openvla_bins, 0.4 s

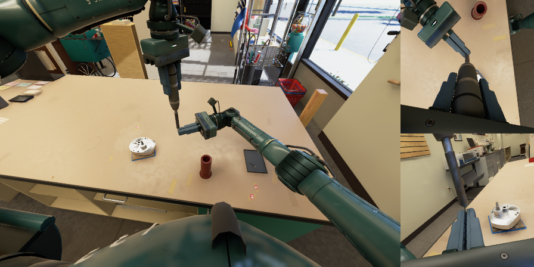R -71 -8 524, -94 27 -23, -35 -63 69, 2. L -79 -131 405, 0 73 68, -59 55 -59, 32. Base. Camera 500, 0 -72 -69

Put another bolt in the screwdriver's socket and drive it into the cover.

128 128 128 128 128 128 7 127 129 128 129 98 100 0 128 128 128
